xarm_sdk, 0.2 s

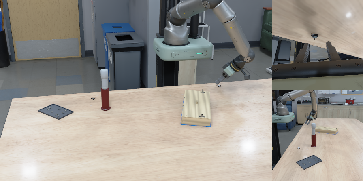R 311 179 40, -45 -43 -78, 69 -72 0, 44. Base. Camera 2039 -635 771, -90 18 -39, 19 98 0
arm.set_servo_cartesian([310.5, 179.4, 40.0, -179.9, 38.7, 43.6])
arm.set_gripper_position(340)
base.move(0.0, 0.0, 0.0)

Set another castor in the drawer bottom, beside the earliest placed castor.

arm.set_servo_cartesian([312.3, 179.5, 41.1, -179.9, 41.2, 36.9])
